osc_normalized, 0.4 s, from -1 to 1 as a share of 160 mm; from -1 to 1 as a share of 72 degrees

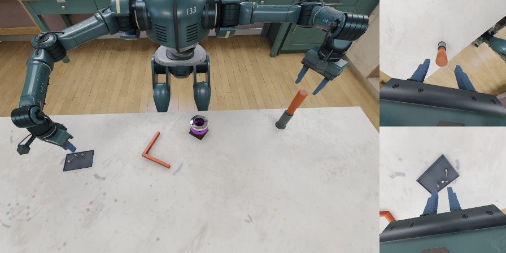R 534 -438 77, -1 4 -100, -33 -94 -3, 24. L 399 473 254, 0 0 -100, -82 -58 0, 61. Base. Camera 882 43 724, -56 0 -83, 2 100 -1

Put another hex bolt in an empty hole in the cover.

[0.038, -0.115, -0.128, -0.019, -0.005, -0.069, 0.57, 0.000, 0.000, 0.000, 0.000, 0.000, 0.000, -0.11, 0.000, 0.000, 0.000]
